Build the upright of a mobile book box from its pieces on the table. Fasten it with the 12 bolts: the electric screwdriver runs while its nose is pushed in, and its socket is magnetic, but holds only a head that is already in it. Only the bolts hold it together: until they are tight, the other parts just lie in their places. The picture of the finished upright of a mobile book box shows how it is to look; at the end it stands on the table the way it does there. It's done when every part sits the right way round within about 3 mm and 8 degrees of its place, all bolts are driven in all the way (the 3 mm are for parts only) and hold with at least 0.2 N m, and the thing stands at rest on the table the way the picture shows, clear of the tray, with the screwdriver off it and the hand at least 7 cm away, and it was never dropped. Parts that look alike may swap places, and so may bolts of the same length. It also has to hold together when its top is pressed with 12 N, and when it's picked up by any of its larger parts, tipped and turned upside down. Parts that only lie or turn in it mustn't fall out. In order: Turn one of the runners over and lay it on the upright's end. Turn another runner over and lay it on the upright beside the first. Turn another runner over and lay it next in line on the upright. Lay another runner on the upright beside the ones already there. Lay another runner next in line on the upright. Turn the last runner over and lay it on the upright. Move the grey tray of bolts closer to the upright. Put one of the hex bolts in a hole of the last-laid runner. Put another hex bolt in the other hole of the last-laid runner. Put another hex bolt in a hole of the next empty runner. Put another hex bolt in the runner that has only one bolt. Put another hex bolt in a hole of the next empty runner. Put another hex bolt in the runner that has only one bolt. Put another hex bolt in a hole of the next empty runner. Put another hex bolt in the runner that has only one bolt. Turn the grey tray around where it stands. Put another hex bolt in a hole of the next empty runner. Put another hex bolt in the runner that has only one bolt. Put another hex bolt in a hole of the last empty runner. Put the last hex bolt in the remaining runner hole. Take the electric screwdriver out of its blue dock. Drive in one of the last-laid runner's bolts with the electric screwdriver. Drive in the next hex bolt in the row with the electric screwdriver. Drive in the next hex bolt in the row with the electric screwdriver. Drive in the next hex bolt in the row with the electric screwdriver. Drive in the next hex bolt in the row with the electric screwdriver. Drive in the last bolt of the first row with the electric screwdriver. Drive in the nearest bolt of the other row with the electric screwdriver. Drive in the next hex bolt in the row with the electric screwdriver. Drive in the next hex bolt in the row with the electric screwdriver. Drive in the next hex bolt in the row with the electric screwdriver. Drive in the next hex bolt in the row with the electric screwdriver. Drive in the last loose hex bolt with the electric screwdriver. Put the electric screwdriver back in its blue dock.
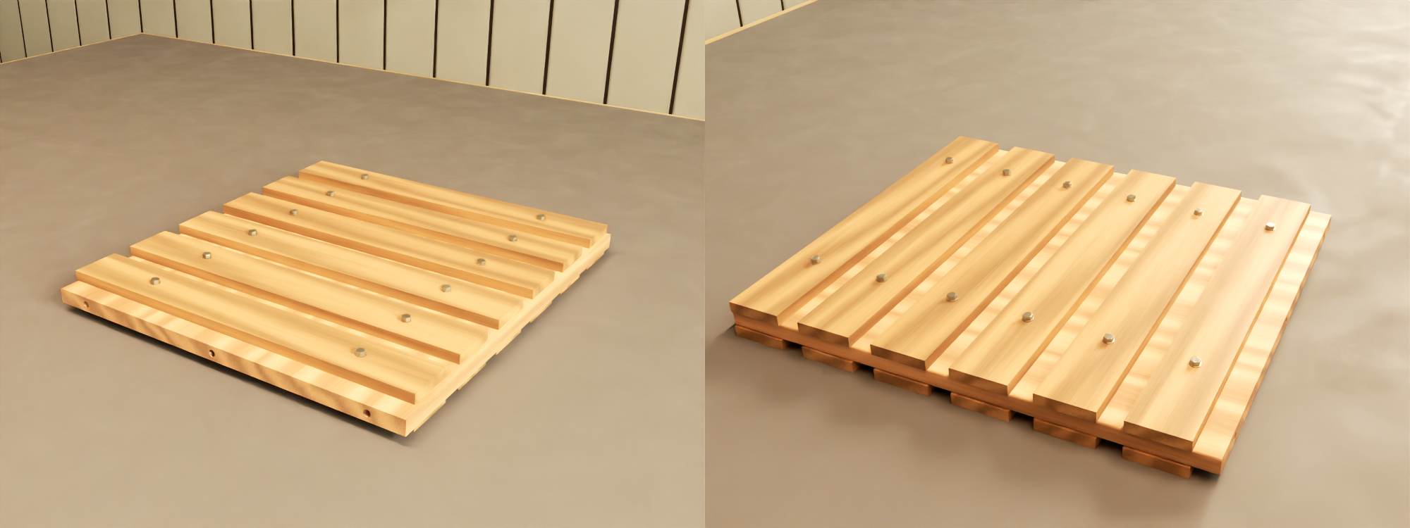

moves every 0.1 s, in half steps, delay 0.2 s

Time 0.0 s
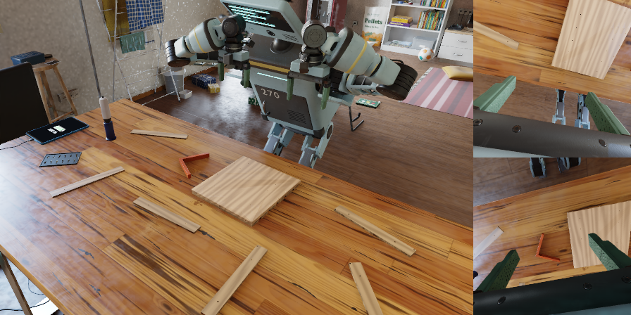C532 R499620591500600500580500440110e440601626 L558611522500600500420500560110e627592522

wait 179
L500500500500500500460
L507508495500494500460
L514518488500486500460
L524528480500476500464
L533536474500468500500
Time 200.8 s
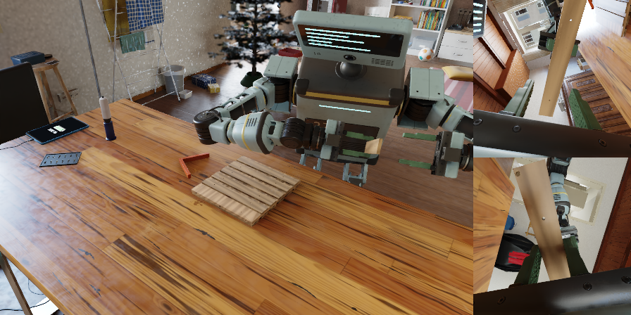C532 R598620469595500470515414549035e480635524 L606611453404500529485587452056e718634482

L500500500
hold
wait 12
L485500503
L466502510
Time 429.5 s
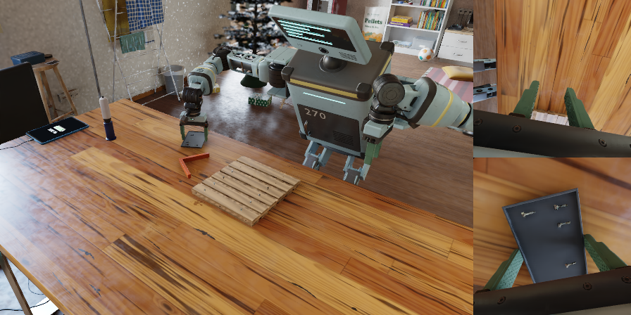C532 R454698617500600500400500499096e486622684 L602637478500600501437500422041e675606475

R500494500500424500500
R502494500500424500500
R502494500500424500500
R502494500502424500500e500506500
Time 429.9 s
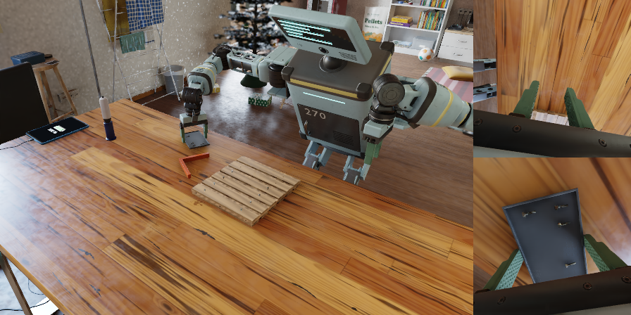C532 R454698617500600500417500445096e486621683 L602637478500600501437500422041e675606475

R500494500502426500500 Le502496500
R500494500500428500500e502502502
R500494500498430502500 Le502496500
R504496501500434500500e502506502
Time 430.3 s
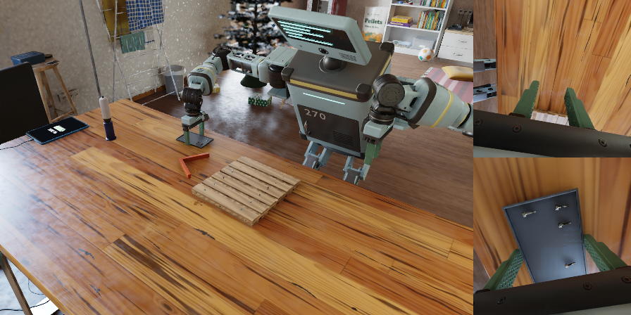C532 R454698616500600500460500408096e486621683 L602636478500600501437500422041e675605475

R498492498500438500500
R502496500502442500500
R500492500500448502500
R502494500500456500500
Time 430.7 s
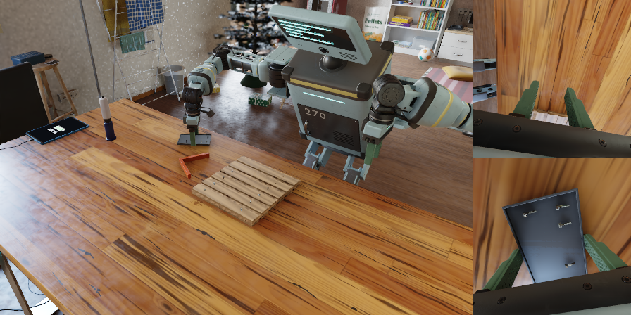C532 R454698617500600500508500400096e486622683 L602637478500600501437501422041e675606475

R500494500500462500500
R500494500500468500500
R500494500500478500500
R500494500500486500500
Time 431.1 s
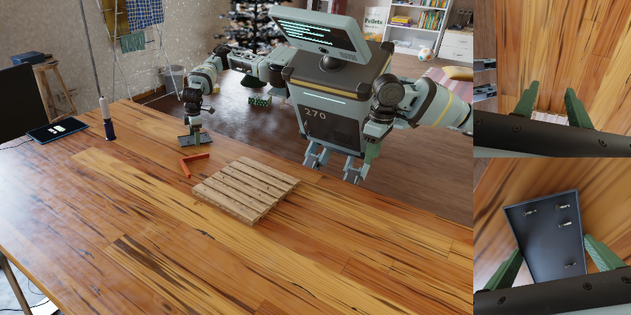C532 R454698617500600500540500408096e486621683 L602637478500600501437500422041e675606475

R500496500
R500500500
R502502500
R502502500
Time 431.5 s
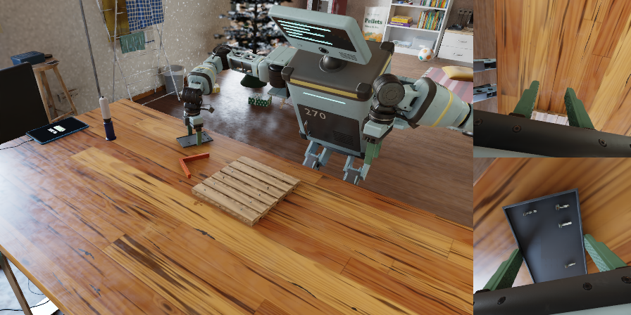C532 R454699617500600500548500412096e486621683 L602637478500600501437500422041e675606475

R502500500
R500498500500498500500
hold
hold
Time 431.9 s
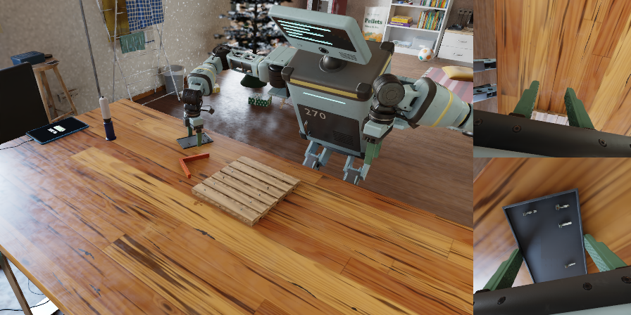C532 R454700617500600500548500412096e486621683 L602637478500600501437500422041e675606475

hold
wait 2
R500500500500500500514
hold
R502500500
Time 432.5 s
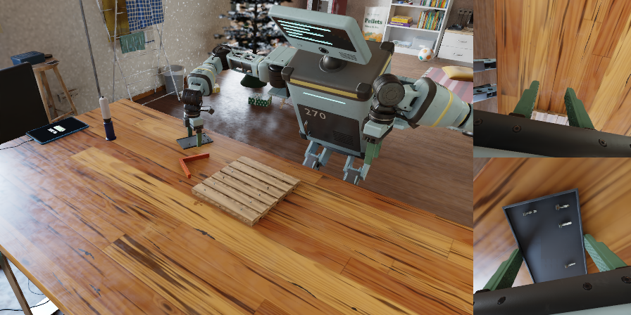C532 R454700617500600500549500413104e486621683 L602637478500600501437500422041e675606475

hold
hold
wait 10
R500490500
R500468500
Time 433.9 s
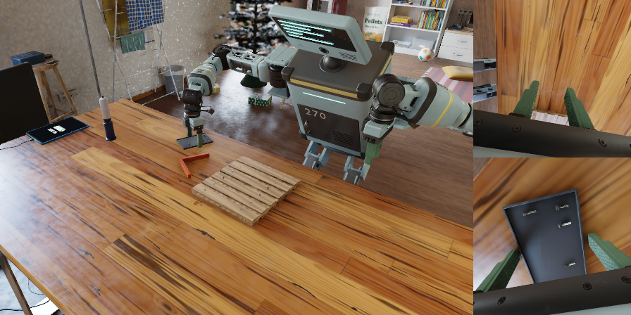C532 R454700617500600500549500413110e485621683 L602637478500600501437500422041e675606475

R501448496500502500460
R499438486499506496460
R499446471498514491460
R499468461494522487460
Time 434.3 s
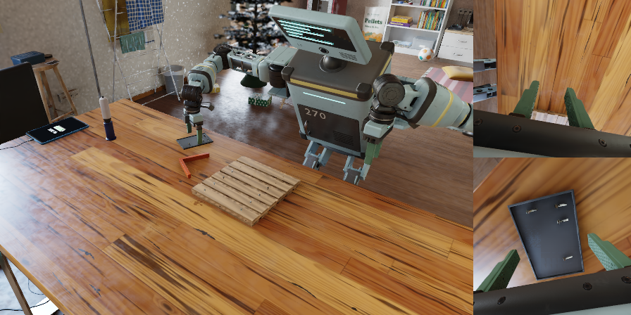C532 R454692616501600500548499412095e486620684 L602637478500600501437500422041e675606475

R500486455493528480461
R501496453494530478500
R504498456493528480500
R507498461493528480500
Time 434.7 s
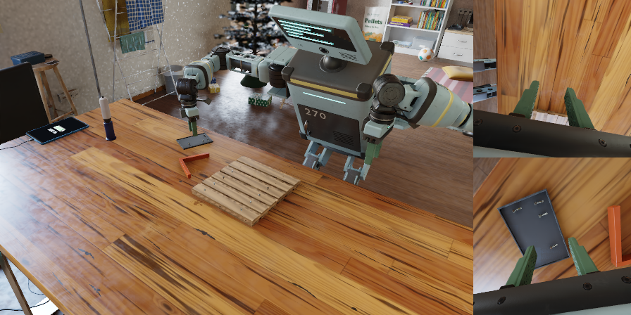C532 R454686606513599494528490405034e481622678 L602637478500600501437500422041e675606475

R509496465492528478500
R510498467492528476500
R509498471494526477500
R508498477494526478500
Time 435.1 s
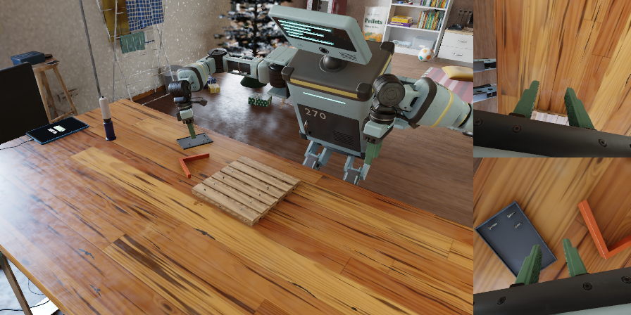C532 R455685599525596486508483402034e478623673 L602637478500600501437500422041e675606475

R505496483494526478500
R505496487494528478500
R504496491492528478500
R501498494494528478500
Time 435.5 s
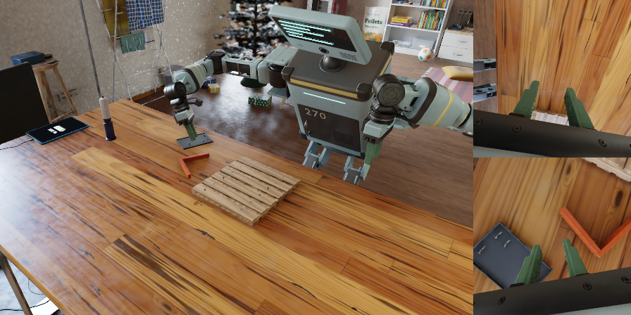C532 R457684594537590475486479403034e478624672 L602637478500600501437500422041e675606475

R498496498494528478500
R497494504494526477500
R494496509494526477500
R493498513496528479500
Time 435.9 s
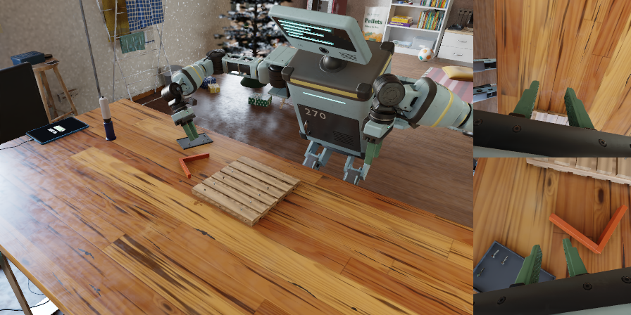C532 R457683593546580461459480411034e479624674 L602637478500600501437500422041e675606475

R491498517497530481500
R488496520497530481500
R487496526495530481500
R485496528495530481500e520500526
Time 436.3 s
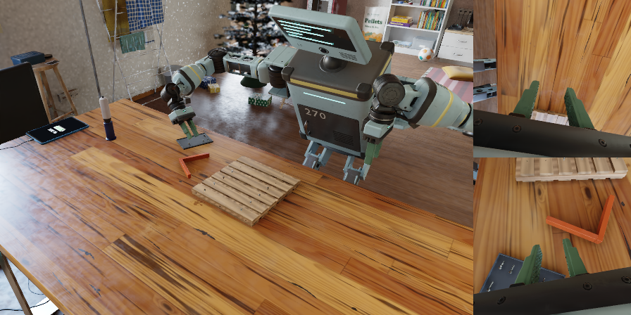C532 R455683596547573450441485421034e481622677 L602637478500600501437500422041e675606475

R485498528495530481500 Le502492500
R485500526495530481500e515500519
R485508526495526481500 Le502492500
R485520526497520483500e507510507
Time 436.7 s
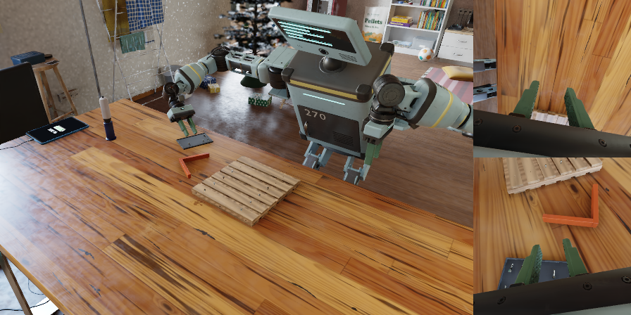C532 R452682602545564437423492437034e485621682 L602636478500600500437500422041e675606475

R486526522498514489500 Le502492500
R495542515499506494500e495514493
R495534505 Le502492500
R502524502e497510495
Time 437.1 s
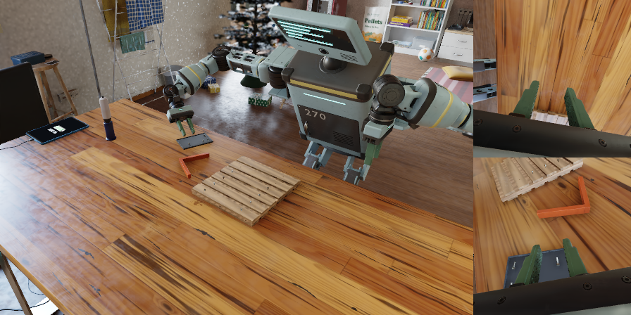C532 R449686607542558430414500448034e485622682 L602636478500600500437500422041e675606475

R498502500 Le502492502
hold
hold
hold
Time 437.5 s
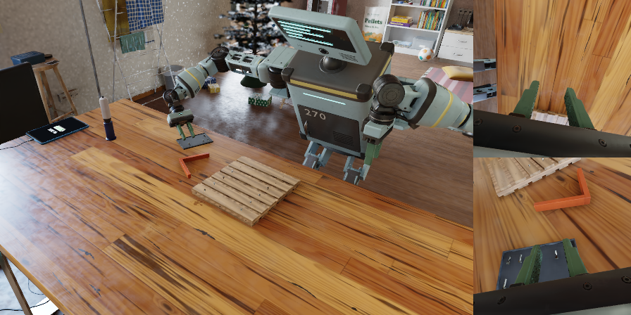C532 R449690607542558430414500449034e484622681 L602636478500600500437500422041e676605476

hold
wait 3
R500502500500500500478
R500512500
R500522500500498500500
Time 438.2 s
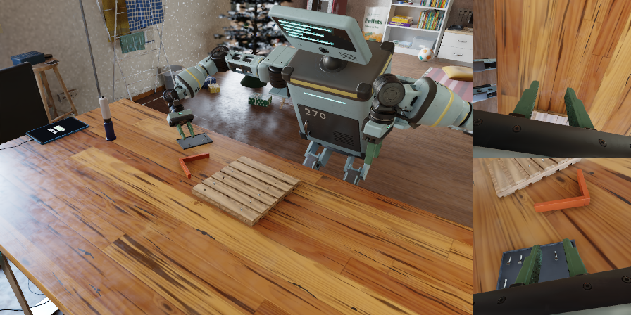C532 R449691607542558430414500448029e484623681 L602637478500600501437500422041e676605476

R500524500
R500520500500498500500
R500514500
R500512500
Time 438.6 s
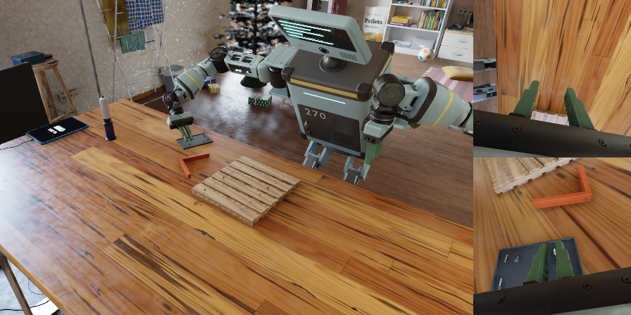C532 R449695607543558430415500448012e482624679 L602637478500600501437500422041e676605476

R500512502
R500510502
hold
hold
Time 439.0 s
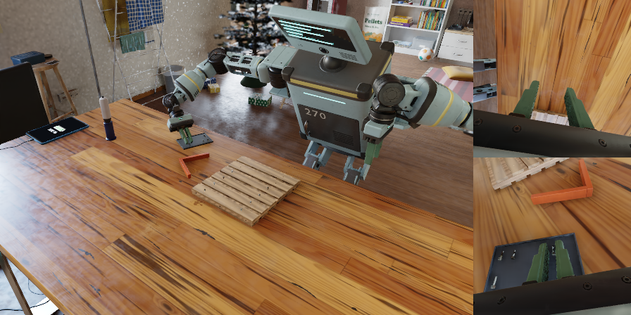C532 R449698607543558431415500447012e482624678 L602637478500600501437500422041e676605476

hold
hold
hold
R500502500500500500488
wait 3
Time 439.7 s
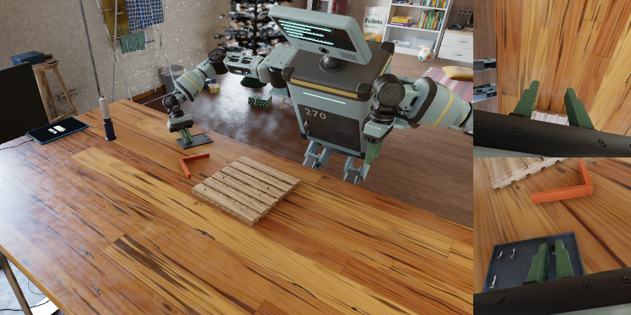C532 R449698608543557430415500447006e482624678 L602637478500600501437500422041e676605476

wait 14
R500488498
R500466498
R510444492
R524434478500500498500
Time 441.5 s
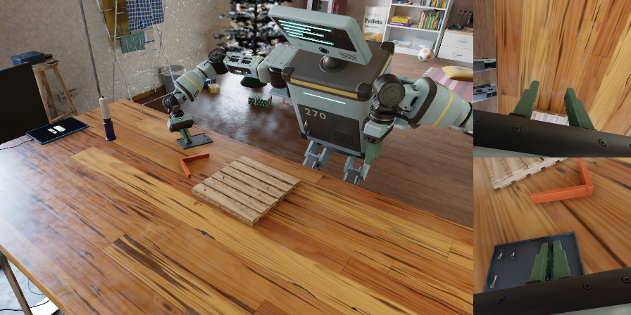C532 R449696607543557431415500447006e483623679 L602637478500600501437500422041e676605476

R535448468511502496500
R539474465523504494500
R547494458532504494500
R559500446536506494500
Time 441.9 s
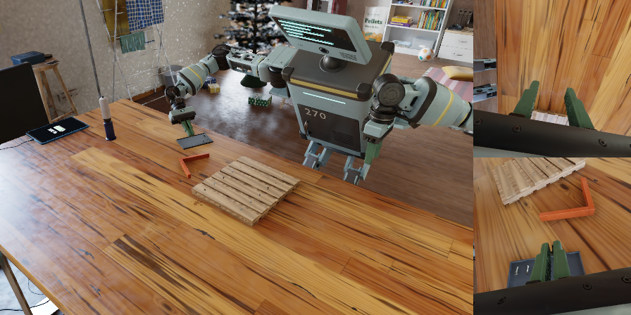C532 R456684601543562435414507449006e486620683 L602637478500600501437500422041e676605476

R566500439535508496500
R569500438533508496500
R569500438533510496500
R569498438535510498500
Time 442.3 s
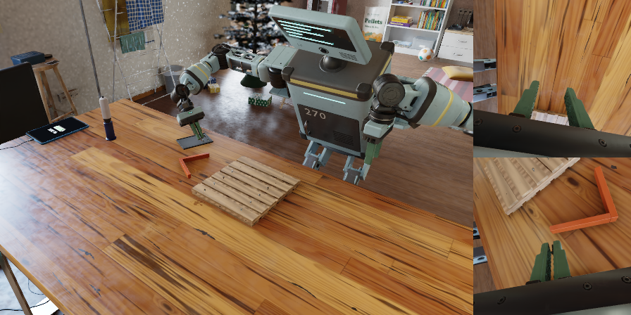C532 R468684591543575449413520456006e483621680 L602637478500600501437500422041e676605476

R568498440535510498500
R568500440535512500500
R568500440534512502500e459526417
R566496439534512502500
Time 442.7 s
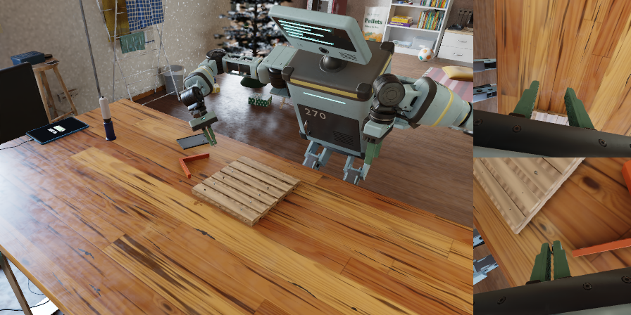C532 R482684577541585467410531469006e475626668 L602637478500600501437500422041e676605476

R567496437534512502500
R568498440534514504500e470518380
R568496440533514506500
R568494440531514508500
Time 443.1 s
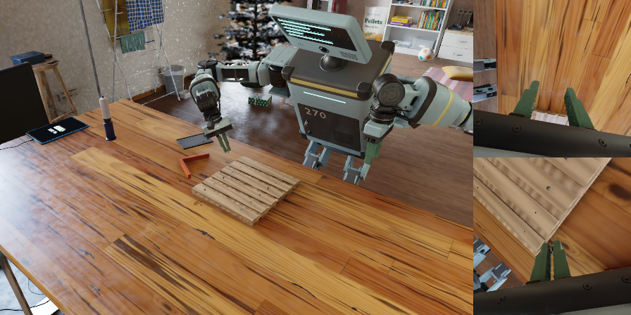C532 R497684564537592487407535485006e467631645 L602637478500600501437501422041e676605476

R569496438531514508500
R569496438531514508500e510496359
R566496439533512510500
R566496439530512512500
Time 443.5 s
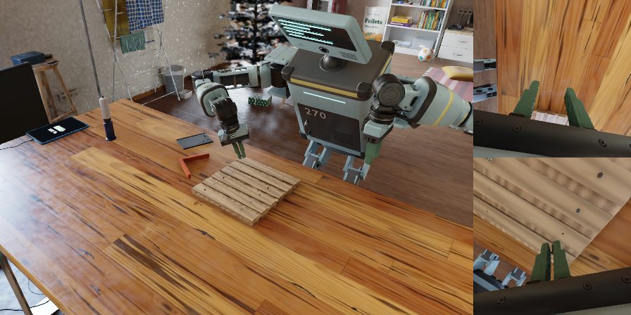C532 R512683551531595506405530503006e467632615 L602637478500600501437500422041e676605476

R566494439530514514500
R564494441530514514500
R557496448528512513500
R542498461528512515500
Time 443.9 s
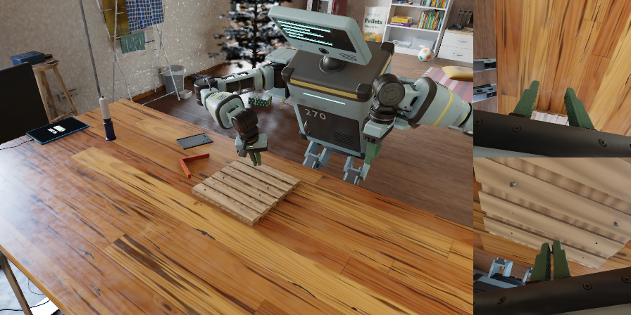C532 R526681537523594526403519518006e477630587 L602637478500600501437500422041e675605476

R534504470522510512500
R532512469511504506500
R527522475504502503500
R519528483
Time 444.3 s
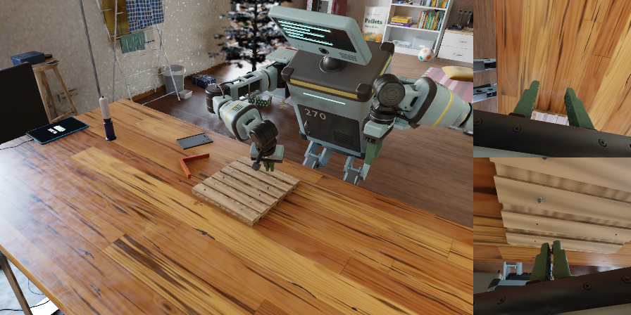C532 R536682529517589542404505528006e488630571 L602637478500600501437500422041e676605476

R510528492
R503520494
R500512498
hold
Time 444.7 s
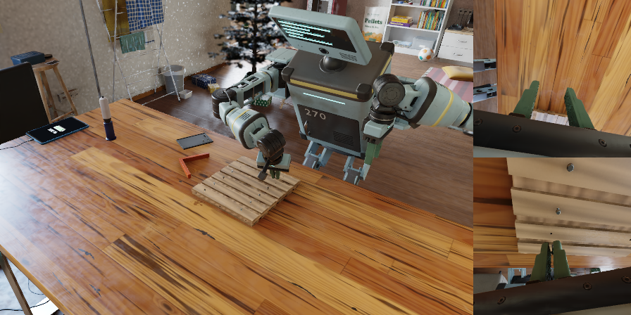C532 R539688525516589542404504529006e491633569 L602637478500600501437500422041e676605476

hold
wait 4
R500502500
R500506500
R500510500
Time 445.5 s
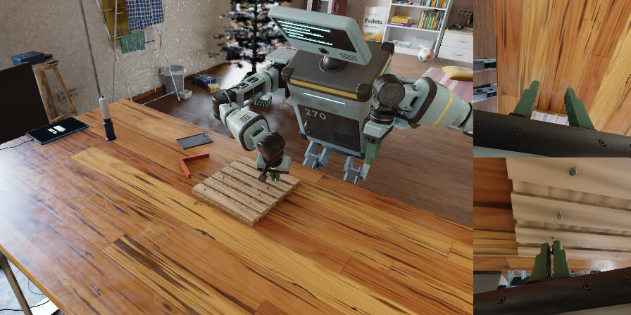C532 R539688525516589542404504529006e491633569 L602637478500600501437500422041e676605476

R500512500
R500512500
R500510500
R498506500
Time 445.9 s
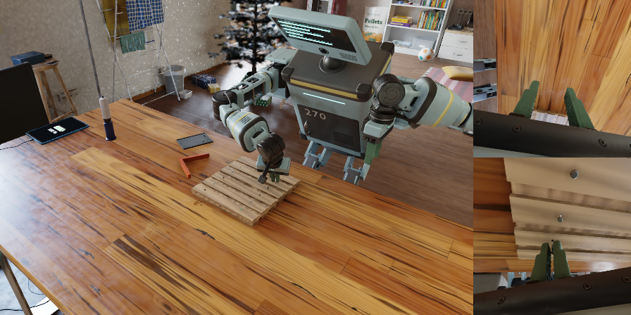C532 R539690526516589542404504529006e491635569 L602637478500600501437500422041e676605476

R498504500
R500504500
R500504500
R500504500
